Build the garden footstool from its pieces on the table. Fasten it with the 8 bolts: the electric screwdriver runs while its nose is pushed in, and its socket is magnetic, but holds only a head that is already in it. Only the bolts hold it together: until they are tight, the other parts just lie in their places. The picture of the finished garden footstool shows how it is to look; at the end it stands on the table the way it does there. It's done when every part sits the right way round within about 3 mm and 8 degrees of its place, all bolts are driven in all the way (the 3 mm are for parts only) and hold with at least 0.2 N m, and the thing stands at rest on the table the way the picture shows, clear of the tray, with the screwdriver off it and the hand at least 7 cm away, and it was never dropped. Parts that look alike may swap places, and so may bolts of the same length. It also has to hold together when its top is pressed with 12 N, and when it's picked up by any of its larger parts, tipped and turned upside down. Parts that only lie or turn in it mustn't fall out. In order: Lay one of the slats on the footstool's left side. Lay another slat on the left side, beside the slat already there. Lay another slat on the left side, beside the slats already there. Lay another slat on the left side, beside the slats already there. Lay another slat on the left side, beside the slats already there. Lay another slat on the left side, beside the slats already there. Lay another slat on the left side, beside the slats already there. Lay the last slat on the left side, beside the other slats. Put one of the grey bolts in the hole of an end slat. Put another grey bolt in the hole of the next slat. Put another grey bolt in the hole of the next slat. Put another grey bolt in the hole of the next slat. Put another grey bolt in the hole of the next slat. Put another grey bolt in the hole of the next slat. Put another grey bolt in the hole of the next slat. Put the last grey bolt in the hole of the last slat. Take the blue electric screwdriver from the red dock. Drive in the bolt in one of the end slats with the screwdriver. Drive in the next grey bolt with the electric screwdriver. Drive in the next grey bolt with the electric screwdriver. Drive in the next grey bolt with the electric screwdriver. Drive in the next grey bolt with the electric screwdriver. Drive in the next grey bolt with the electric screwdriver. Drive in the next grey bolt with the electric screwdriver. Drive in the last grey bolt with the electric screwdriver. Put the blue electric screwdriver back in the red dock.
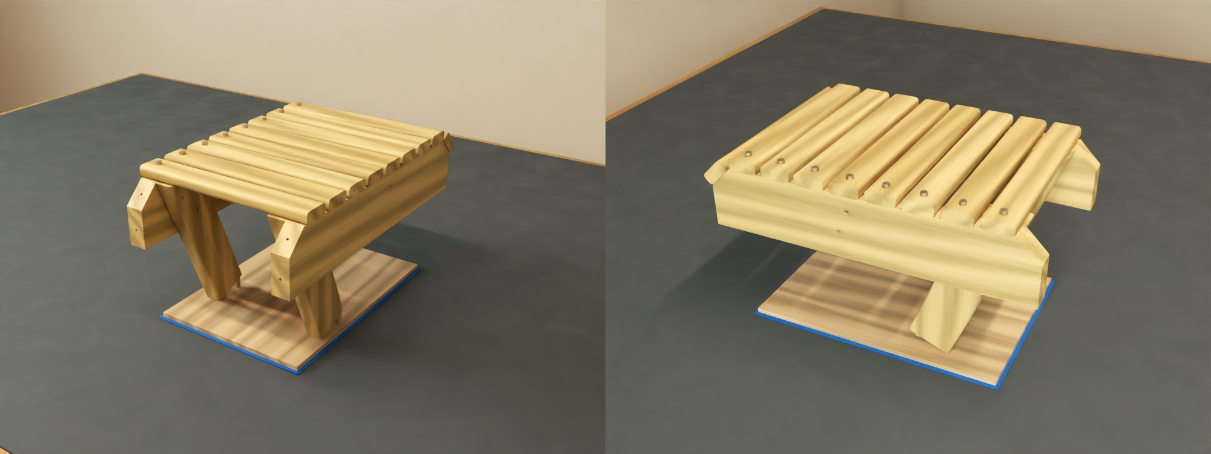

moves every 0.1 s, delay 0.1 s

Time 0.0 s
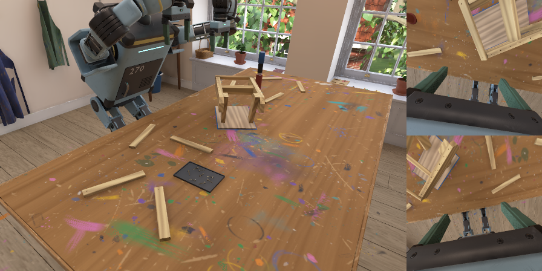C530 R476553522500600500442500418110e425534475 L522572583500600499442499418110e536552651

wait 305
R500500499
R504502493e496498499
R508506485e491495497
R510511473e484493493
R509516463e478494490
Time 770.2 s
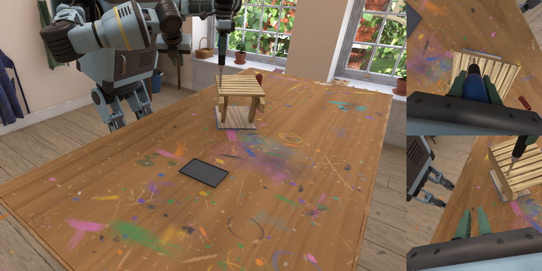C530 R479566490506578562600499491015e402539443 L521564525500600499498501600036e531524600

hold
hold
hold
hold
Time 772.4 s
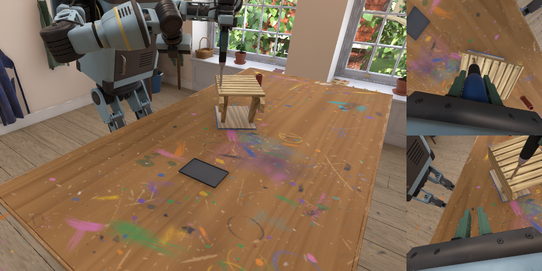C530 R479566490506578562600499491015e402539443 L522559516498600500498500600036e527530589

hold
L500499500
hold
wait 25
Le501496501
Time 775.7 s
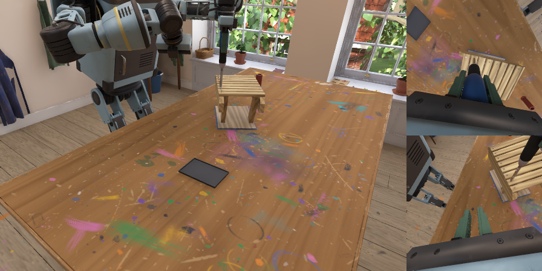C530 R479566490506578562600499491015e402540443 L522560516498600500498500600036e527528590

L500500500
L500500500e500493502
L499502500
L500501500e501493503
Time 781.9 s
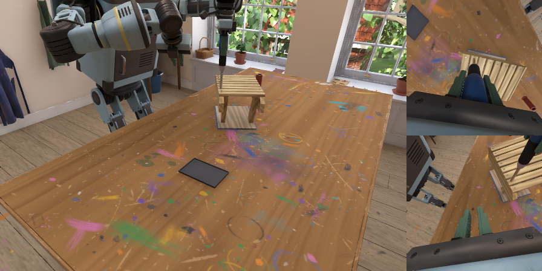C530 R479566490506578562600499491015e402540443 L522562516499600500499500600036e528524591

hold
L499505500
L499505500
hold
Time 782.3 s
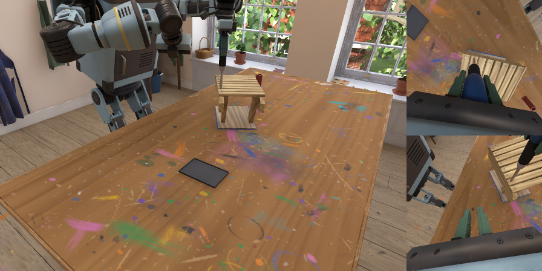C530 R479566490506578562600499491015e402540443 L522563516499600500499500600036e528524591

hold
L500506500
hold
hold
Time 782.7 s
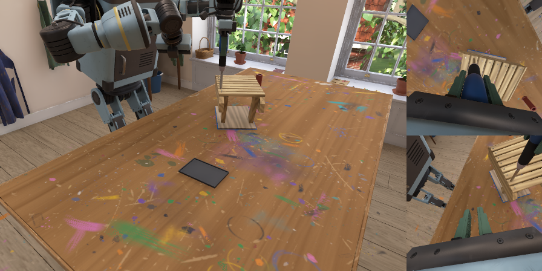C530 R479566490506578562600499491015e402540443 L522563516499600500499500600036e528524591

hold
hold
hold
hold
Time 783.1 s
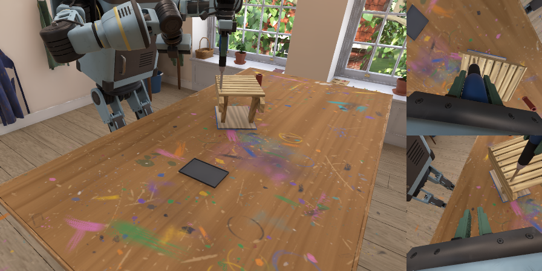C530 R479566490506578562600499491015e402540443 L522563516499600500499500600036e528524591

L499505499
hold
L499506500
hold
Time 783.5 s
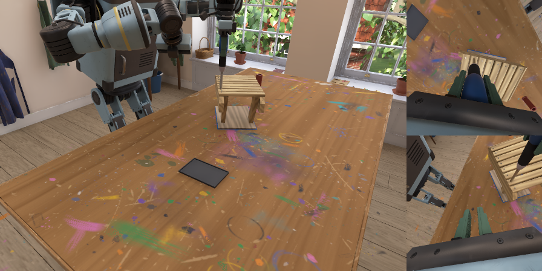C530 R479566490506578562600499491015e402540443 L522563516499600500499500600036e528524591

hold
hold
hold
hold
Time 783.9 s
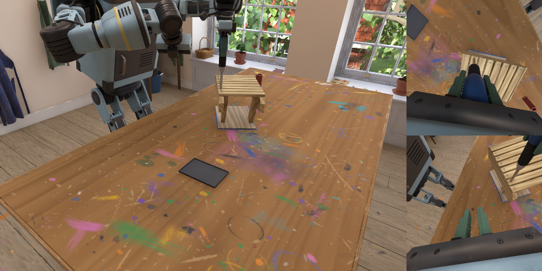C530 R479566490506578562600499491015e402540443 L521563516499600500499500600036e528524591

hold
L500506500
hold
hold
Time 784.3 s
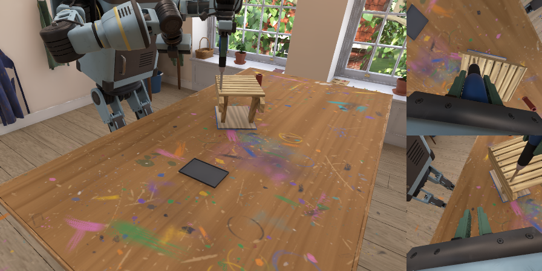C530 R479566490506578562600499491015e402540443 L522563516499600500499500600036e528524591

hold
hold
hold
L499506499
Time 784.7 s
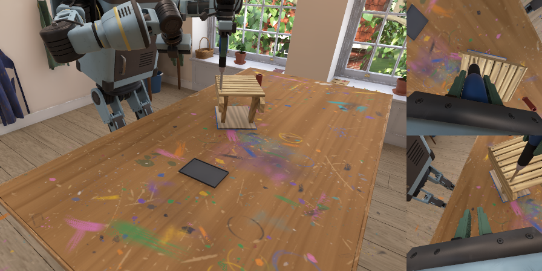C530 R479566490506578562600499491015e402540443 L522564516499600500499500600036e528524591

hold
hold
L500506500
hold
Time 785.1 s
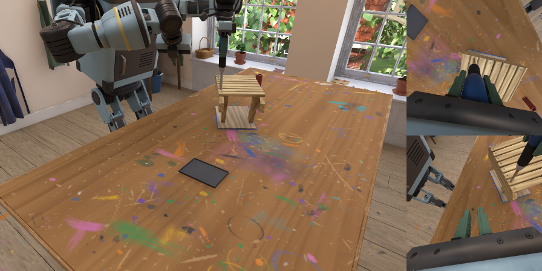C530 R479566490506578562600499491015e402540443 L521564516499600500499500600036e528524591

hold
hold
hold
hold
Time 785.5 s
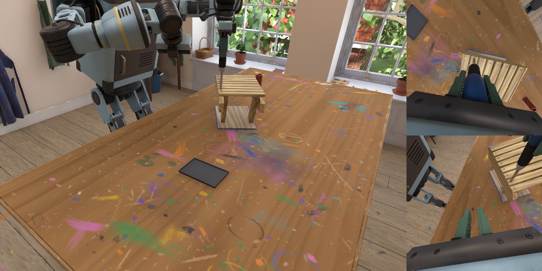C530 R479566490506578562600499491015e402540443 L522564516499600500499500600036e528525591

hold
Le488568482
hold
L502507501499498502500
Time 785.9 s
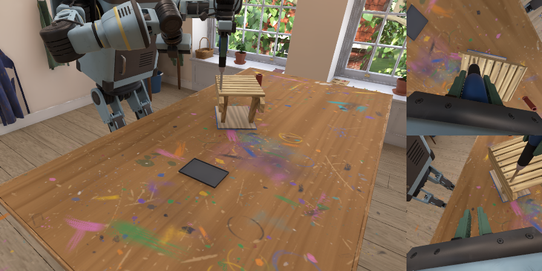C530 R479566490506578562600499491015e402540443 L521564516501600501501499600036e525538586

L502505501
hold
hold
hold
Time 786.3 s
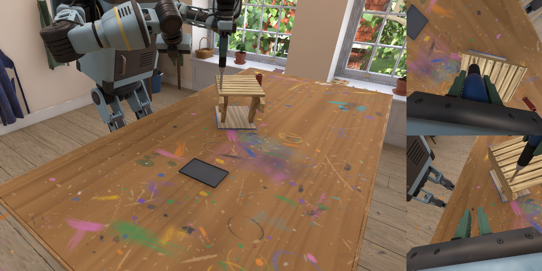C530 R479566490506578562600499491015e402540443 L522564516499600500499500600036e525541586

hold
L500506500
hold
hold
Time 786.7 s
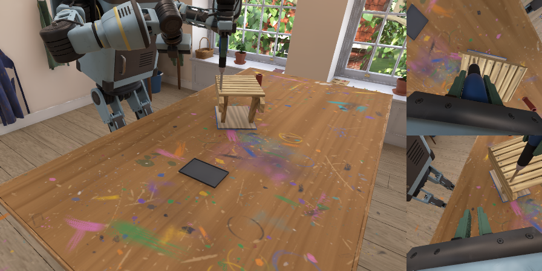C530 R479566490506578562600499491015e402540443 L522564516499600500499500600036e525541586

hold
hold
hold
hold
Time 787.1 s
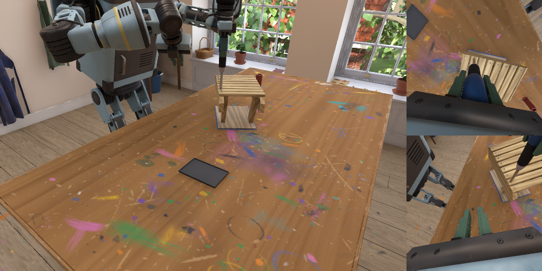C530 R479566490506578562600499491015e402540443 L522564516499600500499500600036e525541586

hold
hold
hold
hold
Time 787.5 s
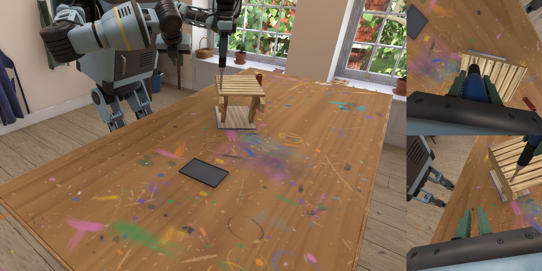C530 R479566490506578562600499491015e402540443 L522564516499600500499500600036e525541586

hold
hold
hold
hold
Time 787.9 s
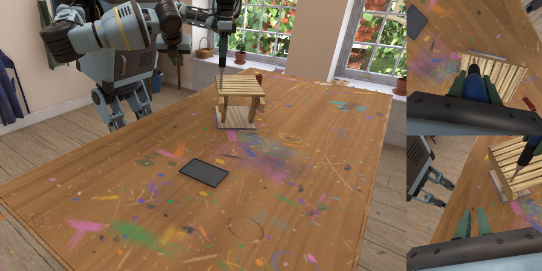C530 R479566490506578562600499491015e402540443 L522564516499600500499500600036e525541586

hold
hold
hold
hold
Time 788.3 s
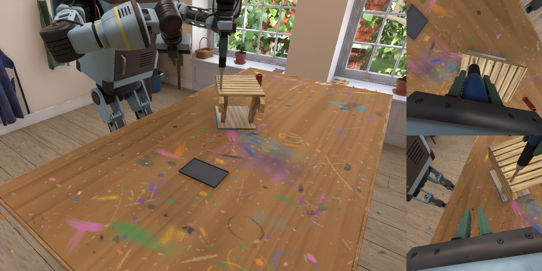C530 R479566490506578562600499491015e402540443 L522564516499600500499500600036e525541586

hold
hold
hold
hold
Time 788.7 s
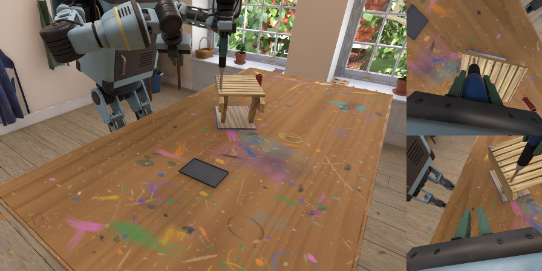C530 R479566490506578562600499491015e402540443 L522564516499600500499500600036e525541586

hold
hold
hold
hold
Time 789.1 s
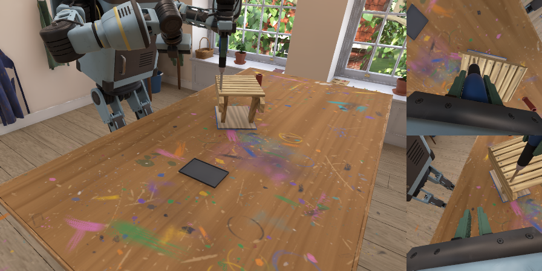C530 R479566490506578562600499491015e402540443 L522564516499600500499500600036e525541586

hold
hold
hold
L501503500
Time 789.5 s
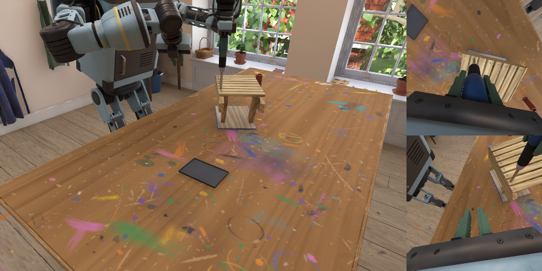C530 R479566490506578562600499491015e402540443 L521564516499600500499500600036e525541586

L501498500e502496502
L501493500
L500490500e502490502
L500488499
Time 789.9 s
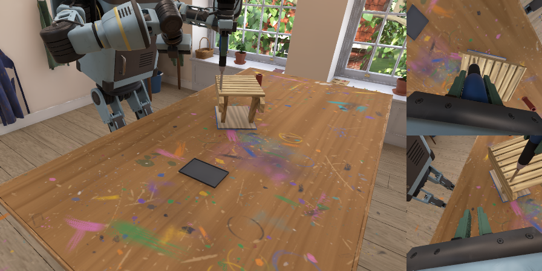C530 R479566490506578562600500491015e402540443 L522562516498600500499500600036e525538586

L500491497e500488499
L500496494
L500497490e497489494
L500498487
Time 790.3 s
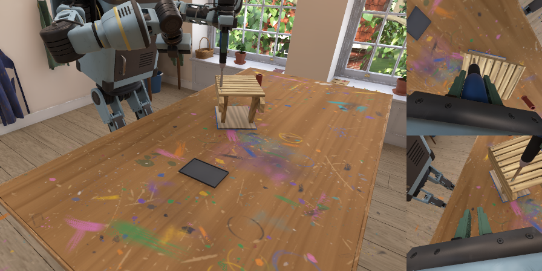C530 R479566490506578562600499491015e402540443 L522559514498600500499500600036e525533585

L500498486e495488491
L500499488
L500500492e497491496
L499501495
